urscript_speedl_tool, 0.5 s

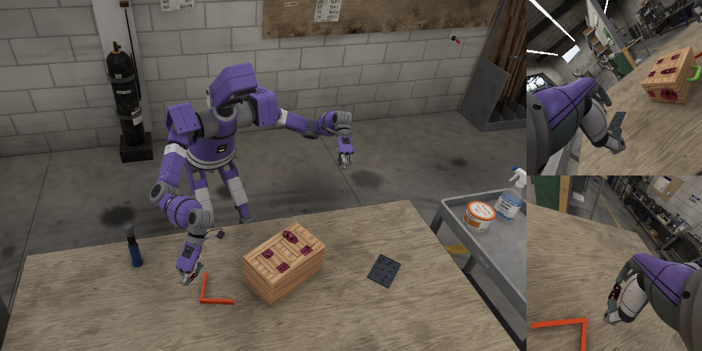R -208 1197 850, 5 100 -2, -48 1 -88, 22, tips 17 21 107, 17 72 108, 6 44 67, -10 42 59. L 378 1089 1357, 3 94 -34, -6 34 94, 30, tips 16 -16 107, 16 -78 108, 6 -44 74, -10 -40 66. Base. Camera 1386, 2 64 77, 100 -3 0

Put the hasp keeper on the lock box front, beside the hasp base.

speedl(in_tool([0.000, 0.000, 0.000, 0.00, 0.00, 0.00]), a=5) # right
rq_move(207) # right
set_thumb([0.000, 0.000, 0.000]) # right
set_index([0.000, 0.000, 0.000]) # right
set_middle([0.000, 0.000, 0.000]) # right
set_ring([0.000, 0.000, 0.000]) # right
speedl(in_tool([0.000, 0.000, 0.000, 0.00, 0.00, 0.00]), a=5) # left
rq_move(176) # left
set_thumb([0.000, 0.000, 0.000]) # left
set_index([0.000, 0.000, 0.000]) # left
set_middle([0.000, 0.000, 0.000]) # left
set_ring([0.000, 0.000, 0.000]) # left
set_base([0.004, 0.119, -0.063])
